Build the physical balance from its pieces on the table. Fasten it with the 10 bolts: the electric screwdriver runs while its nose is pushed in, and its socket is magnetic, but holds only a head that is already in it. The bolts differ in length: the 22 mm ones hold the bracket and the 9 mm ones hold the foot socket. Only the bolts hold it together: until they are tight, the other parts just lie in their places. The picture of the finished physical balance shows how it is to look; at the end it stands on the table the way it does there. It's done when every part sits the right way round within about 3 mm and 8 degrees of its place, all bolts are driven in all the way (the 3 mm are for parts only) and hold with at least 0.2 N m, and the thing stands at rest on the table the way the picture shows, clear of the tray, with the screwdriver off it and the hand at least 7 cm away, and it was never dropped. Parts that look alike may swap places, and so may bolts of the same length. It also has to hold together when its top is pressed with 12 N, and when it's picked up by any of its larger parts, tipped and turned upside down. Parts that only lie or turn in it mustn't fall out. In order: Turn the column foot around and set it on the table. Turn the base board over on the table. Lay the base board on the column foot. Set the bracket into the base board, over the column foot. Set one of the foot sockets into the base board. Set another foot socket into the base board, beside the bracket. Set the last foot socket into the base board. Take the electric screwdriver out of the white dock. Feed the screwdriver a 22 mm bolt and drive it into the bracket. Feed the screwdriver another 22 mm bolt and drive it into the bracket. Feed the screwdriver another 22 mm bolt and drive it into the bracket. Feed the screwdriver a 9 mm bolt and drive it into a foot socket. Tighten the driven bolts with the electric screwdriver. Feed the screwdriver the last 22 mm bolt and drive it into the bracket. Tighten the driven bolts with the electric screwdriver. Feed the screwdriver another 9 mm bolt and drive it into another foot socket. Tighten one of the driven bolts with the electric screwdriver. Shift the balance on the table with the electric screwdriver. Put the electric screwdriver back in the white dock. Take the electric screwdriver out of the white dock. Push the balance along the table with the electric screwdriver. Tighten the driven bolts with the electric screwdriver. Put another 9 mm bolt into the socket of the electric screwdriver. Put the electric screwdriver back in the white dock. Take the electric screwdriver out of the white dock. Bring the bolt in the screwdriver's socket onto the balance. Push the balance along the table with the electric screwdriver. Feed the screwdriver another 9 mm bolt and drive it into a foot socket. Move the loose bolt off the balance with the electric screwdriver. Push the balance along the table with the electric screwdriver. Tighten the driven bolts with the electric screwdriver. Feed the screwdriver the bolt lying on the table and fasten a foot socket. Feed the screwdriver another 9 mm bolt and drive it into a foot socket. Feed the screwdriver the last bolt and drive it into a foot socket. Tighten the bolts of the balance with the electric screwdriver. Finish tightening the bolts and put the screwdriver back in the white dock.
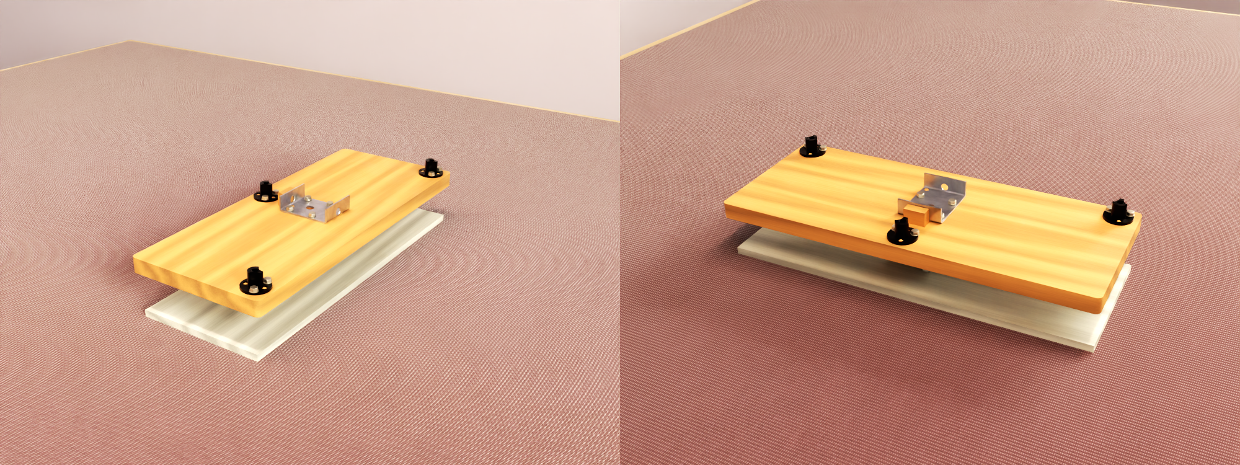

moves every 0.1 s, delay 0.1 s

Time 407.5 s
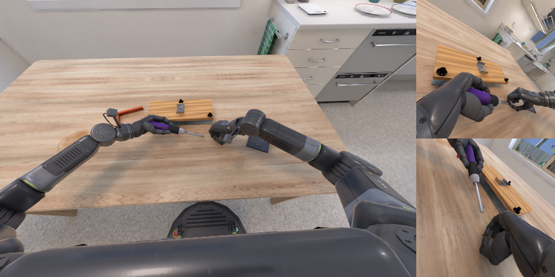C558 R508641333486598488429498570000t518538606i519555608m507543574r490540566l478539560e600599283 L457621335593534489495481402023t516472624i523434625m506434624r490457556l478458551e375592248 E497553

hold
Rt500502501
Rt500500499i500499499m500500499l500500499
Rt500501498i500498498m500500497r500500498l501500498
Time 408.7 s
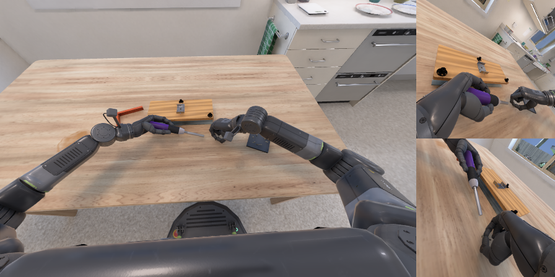C558 R508637333486598488429498570000t518539606i519551608m507544567r490541560l479540554e600598284 L457621335594534489495481402023t516472624i523434625m506434624r490457556l478458551e375592247 E497553

Rr500501499
hold
Ri500497498
hold
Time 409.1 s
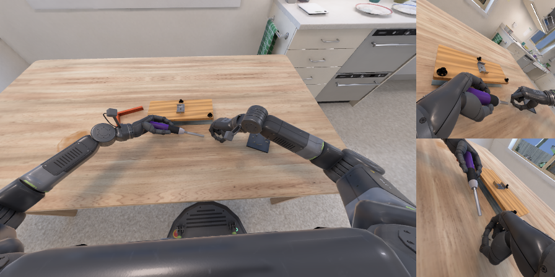C558 R508636333486598488429498570000t518539606i520551608m507544566r490542559l479541554e601598284 L457621335594534489495481402023t515472624i523434625m506434624r490457556l478458551e375592247 E497553

R500499499
Lt502479493
R501499499500502500500 L502499499
R501499499500505501500 L503499499
R502499500500509502500 L506500499
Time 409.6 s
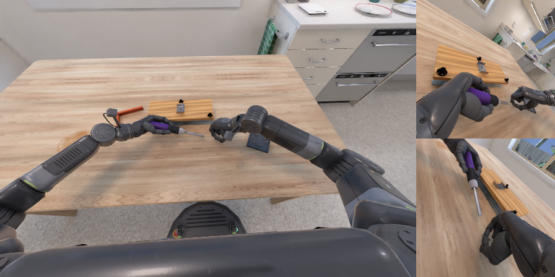C558 R508636333486598488429498571000t518539606i519551608m507544566r490542559l479541554e601598284 L457621335594534489495481402023t515472624i523434625m506434624r490457556l478458551e375592247 E497553

R503499500499514504500 L509501498
R503499500498519505500 L512502498
R503499500498524506500 L514503498
R503499500498526506500 L515503499
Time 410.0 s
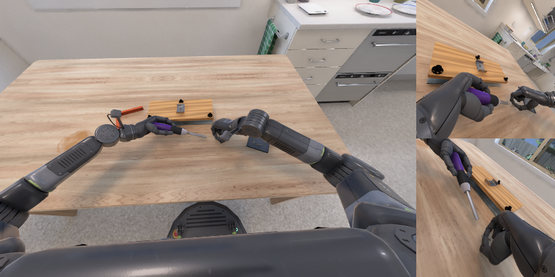C558 R508636333479597490444497583000t518539606i519551608m507544566r490542559l479541554e601601280 L460623335593534489495481402023t515472624i523434625m506434624r490457556l478458551e376593248 E497553

R504500501497527507500 L516503498
R504501500497526507500 L514502498500499500500
R504503500498525506500 L512502498
R503504500499520504500 L508501498
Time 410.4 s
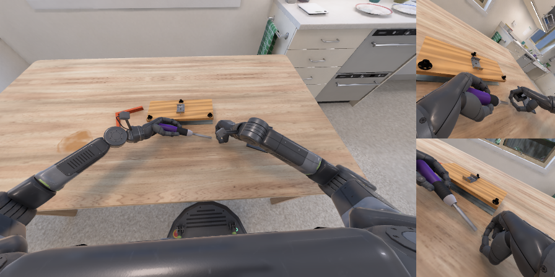C558 R509637334466594497482497598000t518539606i519551608m507544566r490542559l479541554e597610273 L466625335594534489496480402023t515472624i523434625m506434624r490457556l478458551e378595251 E497553

R502505500499515503500 L506501499
R501505499499509502500t500502499
R501505499
R501503499500501500500
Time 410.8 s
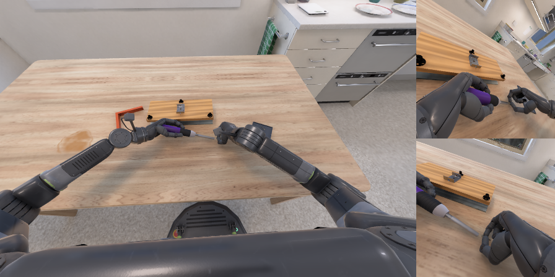C558 R510639334462593502500498600000t518539606i519551608m507544566r490542559l479541554e595613270 L468625335594534489496480402023t515472624i523434625m506434624r490457556l478458551e379595252 E497553

R501500499
R500499499
hold
Lt503479494
hold
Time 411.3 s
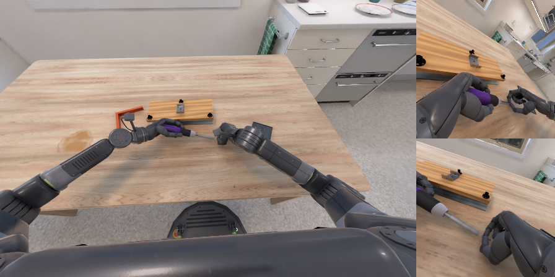C558 R510640334462593502501498600000t518539606i519551608m507544566r490542559l479541554e595613270 L468625335594534490496480402023t515472624i523434625m506434624r490457556l478458551e379595252 E497553

hold
hold
hold
hold
hold
hold
hold
Lt502479493
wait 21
Rt499502499
Lt501479493
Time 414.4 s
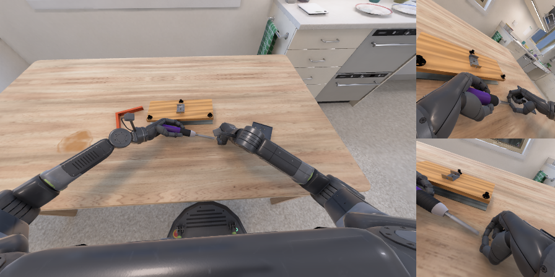C558 R510640334462593502501498600000t518539606i519551608m507544566r490542559l479541554e595613270 L468625335594534490496480402023t516472624i523434625m506434624r490457556l478458551e379595252 E497553

hold
hold
hold
hold
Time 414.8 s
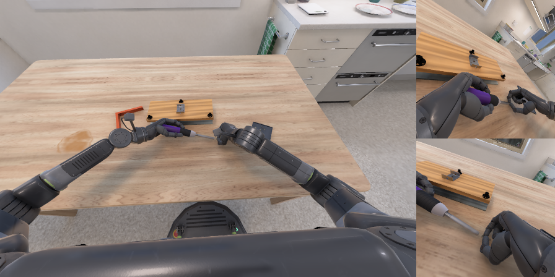C558 R510640334462593502501498600000t517539606i519551608m507544566r490542559l479541554e595613270 L468625335594534490496480402023t515472624i523434625m506434624r490457556l478458551e379595252 E497553

hold
hold
hold
Lt502479493
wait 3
L501499500
R500501500500501501500 L502500500
R500502500 L502502500
R500502499e501499500 L502503500
R500501499 L502502500
L501501500
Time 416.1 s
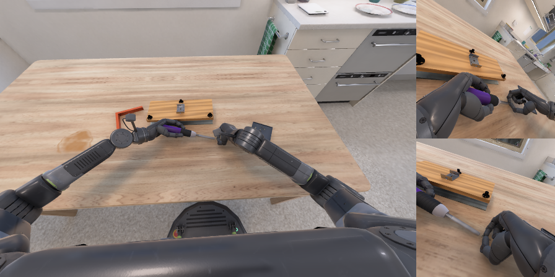C558 R510640334462592502502499600000t517539606i519551608m507544566r490542559l479541554e595613269 L469627335594534489496480402023t515472624i523434625m506434624r490457556l478458551e380596252 E497553

hold
Li499510497
Rt501502499
hold
hold
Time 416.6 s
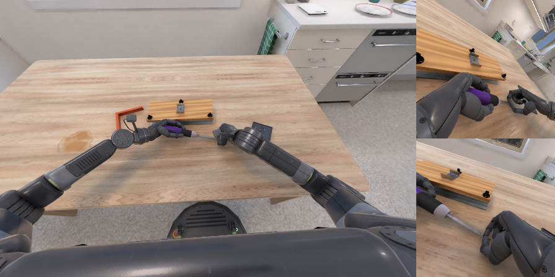C558 R510641335462592502502499600000t517539606i519551608m507544566r490542559l479541554e595613270 L469627335594533489496481402023t516472624i523434625m506434624r490457556l478458551e380597252 E497553

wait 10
R499499500t500503499
R497499501m500501499
R497499501l500500499
R498499501t500503498
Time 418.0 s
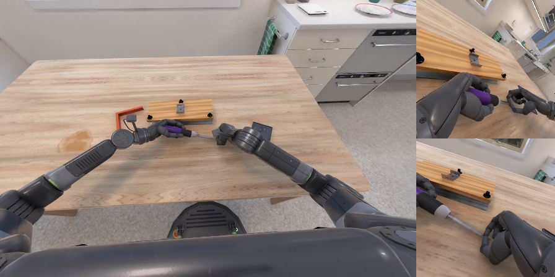C558 R509641335462592502502499600000t517539606i519551608m507544566r490542559l479541554e594614270 L469627335594533489496480402023t516472624i523434625m506434624r490457556l478458551e380597252 E497553

R499499500r500501499
hold
hold
R500498500
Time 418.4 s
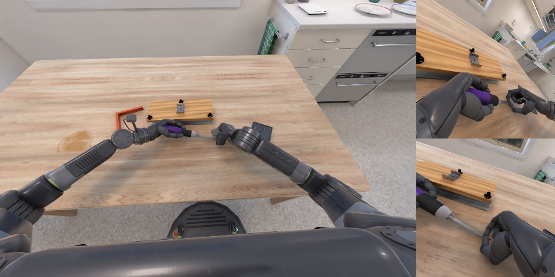C558 R508641335462592502502499600000t517539606i519551608m507545565r490542558l478541553e594614270 L469627335594533489496480402023t516472624i523434625m506434624r490457556l478458551e380596252 E497553

R500497500
hold
R500497499
R500498499
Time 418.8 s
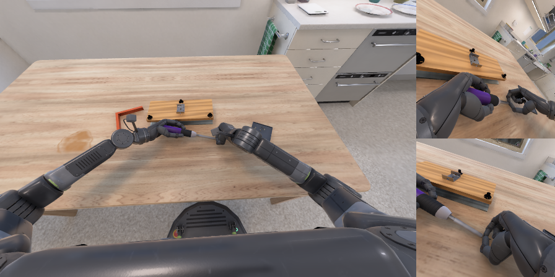C558 R508640335462592502502499600000t517539606i519551608m507545565r490542558l478541553e593614270 L469627335594533490496480402023t516472624i523434625m506434624r490457556l478458551e380596252 E497553

hold
R499500499
hold
hold
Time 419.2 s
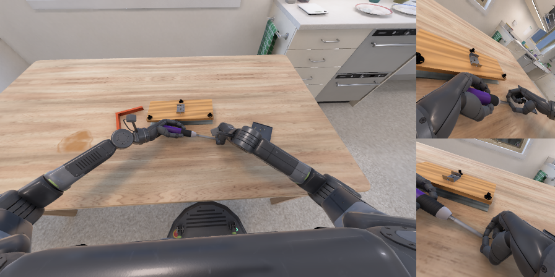C558 R508640335462592502502498600000t517539606i519552608m507545565r490542558l478541553e593614271 L469627335594533489496480402023t516472624i523434625m506434624r490457556l478458551e380596252 E497553

R500500499
hold
hold
Lt502479493
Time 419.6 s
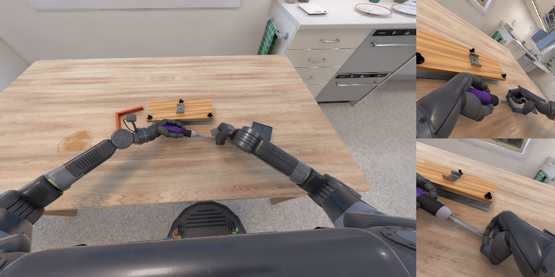C558 R508640335462592502502499600000t517539606i519552608m507545565r490542558l478541553e593614270 L469627335594533489496480402023t516472624i523434625m506434624r490457556l478458551e380596252 E497553

hold
hold
Rt501502499 L501499500497500501500
L501499500493498501500
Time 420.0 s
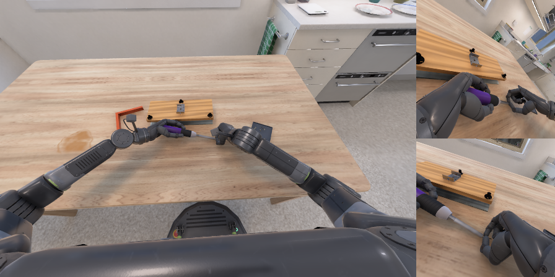C558 R508640335462592502502499600000t517539606i519552608m507545565r490542558l478541553e593614270 L469627335594533489496480402023t516472624i523434625m506434624r490457556l478458551e380596252 E497553

R499499499 L501499499487496501500
L501499498482494501500
L501499499479493501500
L501499499478493501500
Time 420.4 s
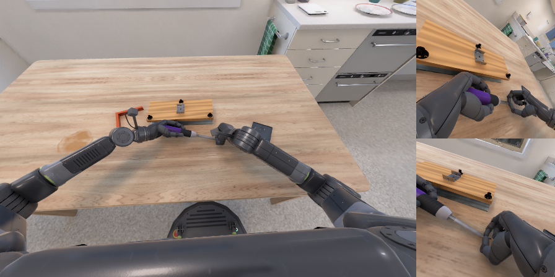C558 R508640335462592502502499600000t517539606i519552608m507545565r490542558l478541553e593614270 L469627335594532489502461408023t516472624i523434625m506434624r490457556l478458551e378592255 E497553

L501499499477493501500e499488513
R499498499i501496498 L501499499477493501500
L501499499477493501500
R500498500 L502499499478493501500
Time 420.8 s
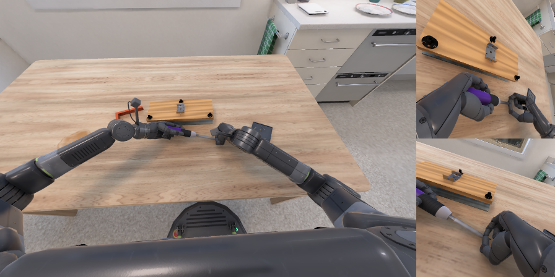C558 R508640335462592502502499600000t518539606i519551608m507545565r490542558l478541553e593614270 L469627335595528489512432428023t516472624i523434625m506434624r490457556l478458551e377587260 E497553

L502499499477493501500
L501499499477493502500m500509497
R500500500t500503499 L501498499479493501500
L501498498481494501500
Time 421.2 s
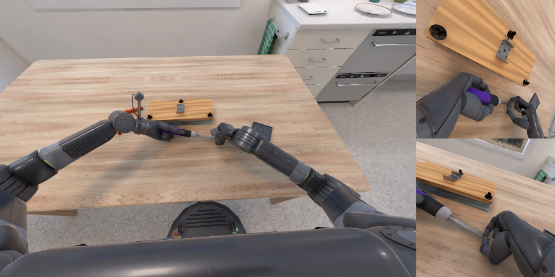C558 R508640335462592502502499600000t518539606i520551608m507545565r490542558l478541553e593614270 L469627335596526490518415451023t516472624i523434625m506434624r490457556l478458551e379586264 E497553

R500499499 L501498499491498501500
R499499498 L502498499504502501500m500510496
L502498500515505500500
R499498499 L501499499521506499500
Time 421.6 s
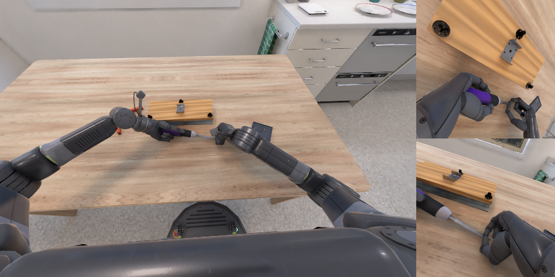C557 R511642337462592503504499600000t518538606i520551608m507545565r490542558l478541553e595615271 L472628337596526488518413454023t516472624i523434625m506434624r490457556l478458551e382586269 E497553

L501499499523507499500
L501498499523507500500e495502489
L502498499523507500500
R499500499 L501499499523507499500
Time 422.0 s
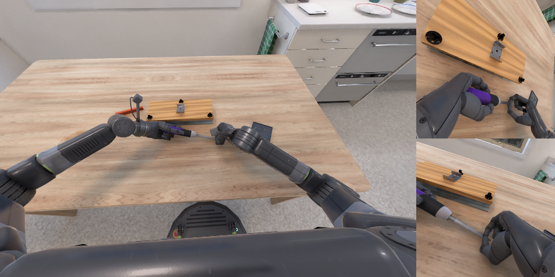C558 R508640335462592502502499600000t517538606i520551608m507545565r490542558l478541553e593614271 L469627335595529489512432428023t516472624i523434625m506434624r490457556l478458551e378587261 E497553

L501499499523507499500
L501499499523507500500
R500499499t501503499 L502498500523507500500
R500498500 L502499500523507499500
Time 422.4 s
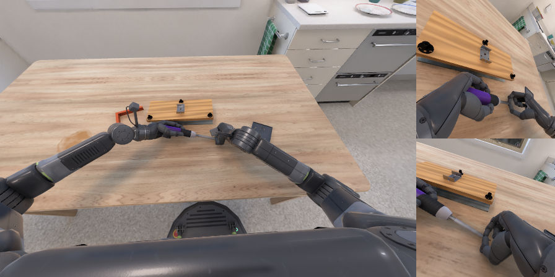C558 R507640335462592502502498600000t517538606i520551608m507545565r490542558l478541553e593614271 L469627335594532489505454411023t516472624i523434625m506434624r490457556l478458551e377589257 E497553

R499499500 L502499500521507499500
R499498499 L501499499517505500500
L501498499511503500500t501479493
hold
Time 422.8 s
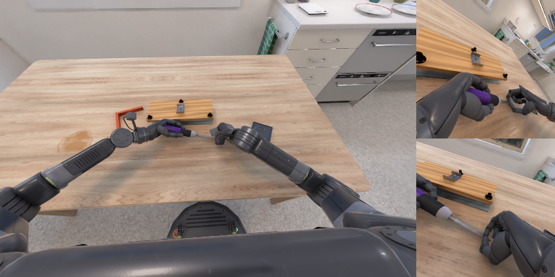C558 R507640335462592502502499600000t518538607i520551608m507545565r490542558l478541553e593614271 L469627335593534489496480402023t516472624i523434625m506434624r490457556l478458551e379595252 E497553

R499499500
hold
hold
hold
R500499499i500498498r500499500
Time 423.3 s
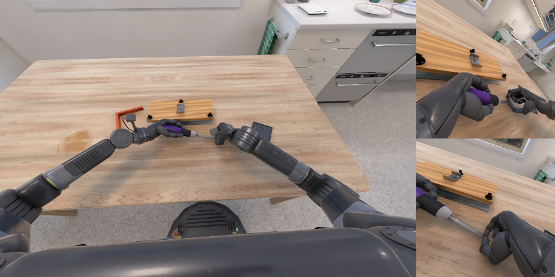C558 R507640335462592502502499600000t518538607i520551608m507545565r490542558l478541553e592614271 L469627335593534490496481402023t516472624i523434625m506434624r490457556l478458551e379595252 E497553

R502499499t500502499m500499501r500499501l501500501
R504499499i500498499m500499502r500499502l501500502 L502499499
R506499499m500499503
R508499499r500500502l500499502
R510500499i500498499m499500502 Lt500479493
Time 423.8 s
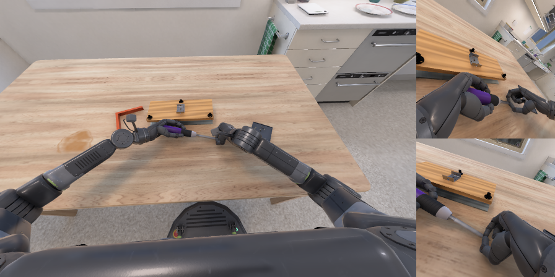C558 R509640335462592502502499600000t518538606i519551608m507543568r490541560l479541554e594614270 L469627335594534489496480402023t516472624i523434625m506434624r490457556l478458551e379596252 E497553

R511499499r500500502
R510499499m500500502l500500501
R508500499t500501499
R507500499
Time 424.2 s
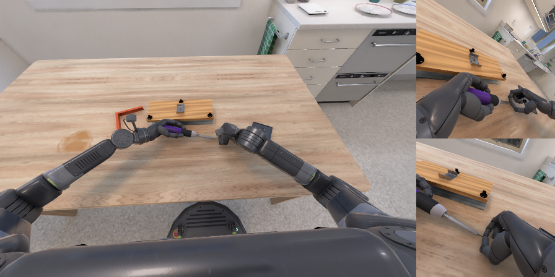C558 R512640335462592502502499600000t518538606i519551608m506543569r490541562l479540556e597613269 L469627335594534490496481402023t516472624i523434625m506434624r490457556l478458551e379596252 E497553

R504500499r500499501l500500501
Rt500501500
hold
hold
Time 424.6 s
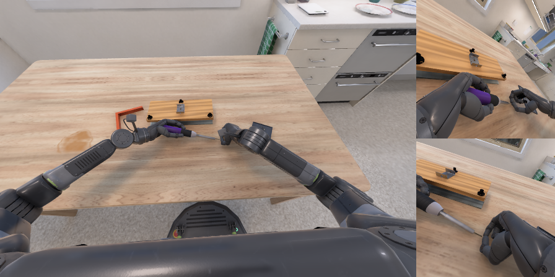C557 R517642337462592503503499600000t518539606i519550608m507543570r490540563l479540557e600613268 L472628338593534488495481402023t516472624i523434625m506434624r490457556l478458551e381597256 E497553

hold
hold
Li499510497
hold
Rm500500501
Lt501479493
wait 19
Lt502479493
hold
Lm500509497
hold
Lt501479493
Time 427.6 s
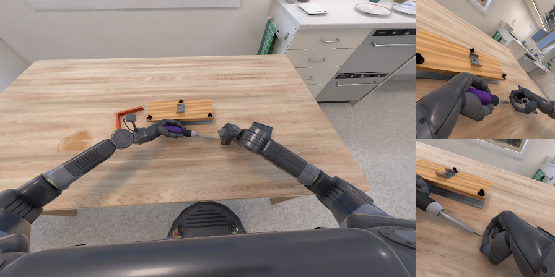C558 R514641335462592502502499600000t518539606i519550608m507543571r490540563l479540557e598612268 L469627335593534490496480402023t516472624i523434625m506434624r490457556l478458551e379596252 E497553

hold
hold
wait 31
R500498499
R501497499 L500497500
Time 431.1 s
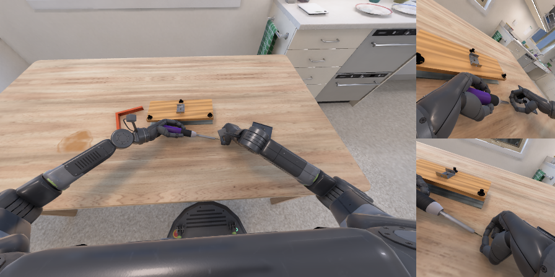C558 R514641335462592502502499600000t518539606i519550608m507543571r490540563l479540557e598612268 L469627335594534490496480402023t516472624i523434625m506434624r490457556l478458551e379596252 E497553

R502494499i500500499 L500492500
R504490499t500501500i500501500m499501502r500500501l500500501 L500486500501501502500
R509486499500499499500t500497500i499507500m499500502r500500502l500500502 L501478502501501505500
R515484498500498498500t500495500i499508500m500500502 L501470504501501508500
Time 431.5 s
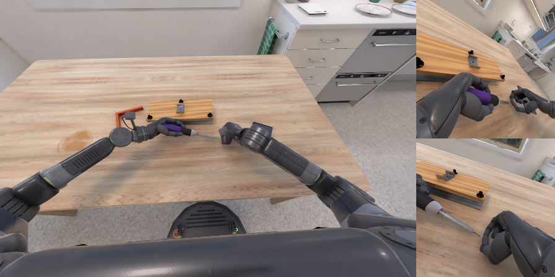C558 R515638335462592502502499600000t518539606i519552608m506543572r490540564l478540558e599612268 L469624335593536489496481402023t516472624i523434625m506434624r490457556l478458551e378594253 E497553

R524484497500496497500t500496500m500500502r500500502l500499502e524479500 L501462506501501511500t502479493
R533486495499493496500 L502456507501501513500
R543489494499491494500 L502451508502501515500
R550494493499489493500 L503450508502501517500e501472525
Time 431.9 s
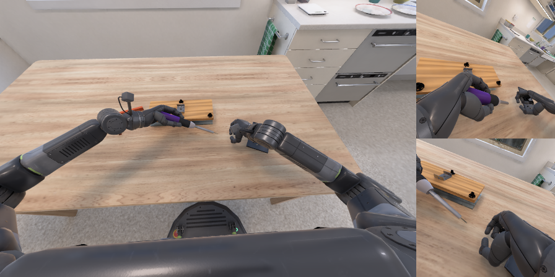C558 R525633334466594499495499600001t518535606i518559608m506543574r490540566l478539560e607604268 L469610338586550489498482402023t516472624i523434625m506434624r490457556l478458551e376584259 E497553

R555496492499489493500 L503450510502502518500
R555497492498489493500 L502452513502502520500
R550497492498489493500 L501457517502502523500
R542498493499491494500 L501460522502502525500
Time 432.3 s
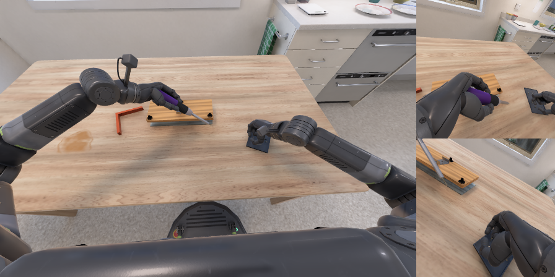C557 R553633332478597493479502598001t518535606i518559608m506543574r490540566l478539560e628585259 L472591347566574488499484401023t516472624i523434625m506434624r490457556l478458551e381571278 E497553

R530499495499493496500 L501467525502503528500
R521500496499496497500 L501471528503503530500
R511499498500498498500 L502477529503503531500
L504482529503503530500e541462533
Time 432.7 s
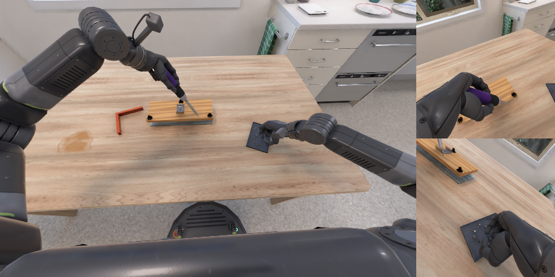C557 R562633330483598491473504596001t518535606i518559608m506543574r490540566l478539560e632577255 L471581356536593488501487401023t516472624i524434625m506434624r490457556l478458551e391561291 E497553

L504488525503503527500
L503494520503502523500
L502500514502502516500
L501503509502501510500
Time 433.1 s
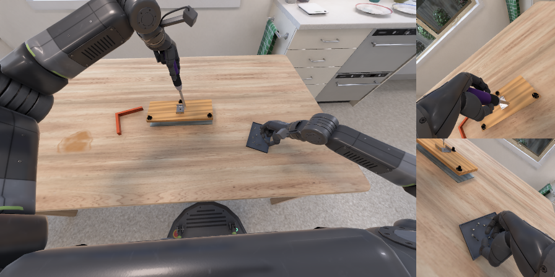C557 R562633330483598491473504596001t518535606i518559608m506543574r490540566l478539560e632576254 L472577367499600491502491400023t516472624i524434625m506434624r490457556l478458551e408547303 E497553

L500503504501501505500
L499502501
L499500499
hold
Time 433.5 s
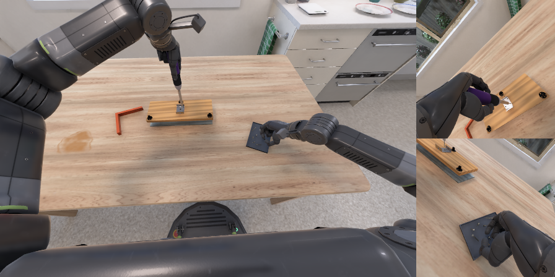C557 R562633330483598491473504596001t518535606i518559608m506543574r490540566l478539560e632576254 L472579368494599492501492400023t517472624i524434625m506434624r490457556l478458551e410547304 E497553

R500499499
hold
hold
Lt501479493
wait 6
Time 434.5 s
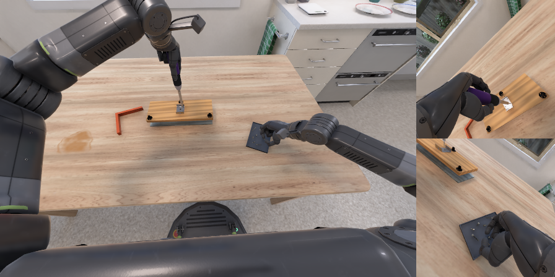C557 R562633330483598491473504596001t518535606i518559608m506543574r490540566l478539560e632576254 L472579368495599492501492400023t517472624i524434625m506434624r490457556l478458551e410547304 E497553

hold
hold
hold
hold
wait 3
